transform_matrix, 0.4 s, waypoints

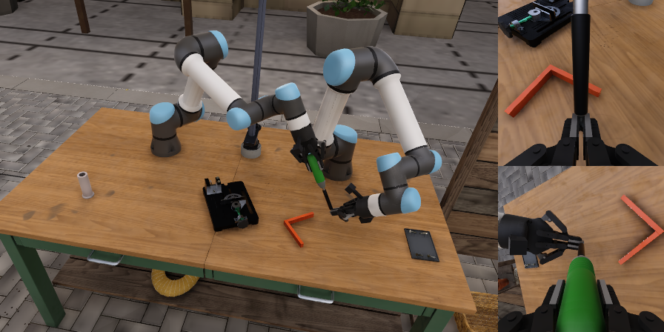R 416 294 276, 22 46 -86, -17 -85 -50, 33. L 467 401 116, -33 -70 -63, -90 43 0, 4. Camera 1505 226 1048, -79 -12 -60, -18 98 3
right matrix: 0.961 -0.173 0.217 0.416 -0.257 -0.849 0.462 0.294 0.104 -0.499 -0.860 0.276; gripper: 0.033
left matrix: -0.266 -0.904 -0.334 0.467 -0.569 0.427 -0.703 0.401 0.778 0.003 -0.628 0.116; gripper: 0.004

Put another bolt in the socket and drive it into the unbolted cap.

right matrix: 0.962 -0.173 0.214 0.415 -0.255 -0.852 0.457 0.294 0.103 -0.493 -0.864 0.273; gripper: 0.024
left matrix: -0.266 -0.904 -0.335 0.467 -0.569 0.428 -0.703 0.399 0.778 0.003 -0.628 0.117; gripper: 0.015
